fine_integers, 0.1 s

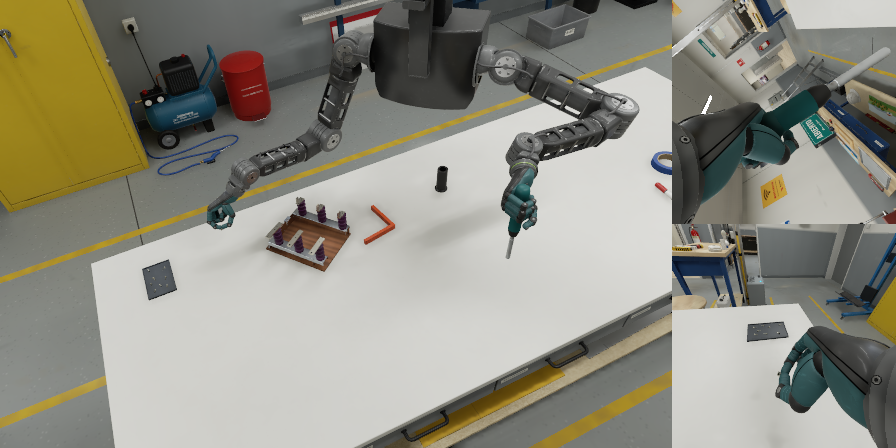R 575 -540 118, 44 19 -88, 31 -95 -5, 0, tips 18 40 106, 19 52 108, 7 44 67, -10 42 59. L 604 417 485, 70 71 -6, -71 70 4, 0, tips 36 -62 103, 20 -35 71, 6 -34 71, -9 -31 65. Base. Camera 1492 367 1340, -62 -32 -71, -38 92 -8
57483,-53993,11839,-28919,-4389,-7290,0,1775,3954,10623,1943,5163,10808,676,4378,6692,-985,4193,5922,60376,41722,48531,-6104,15483,6358,0,3576,-6164,10340,1954,-3483,7133,585,-3423,7065,-916,-3051,6548,0,0,0

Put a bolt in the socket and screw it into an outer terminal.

59750,-51607,11839,-28726,-5003,-7224,0,1768,4214,10434,1989,4878,10636,672,4379,6682,-981,4115,5992,60402,41731,48605,-6108,15542,6317,0,3458,-6445,10208,2153,-4483,5835,624,-4531,5575,-997,-3977,5084,1,-2,-369
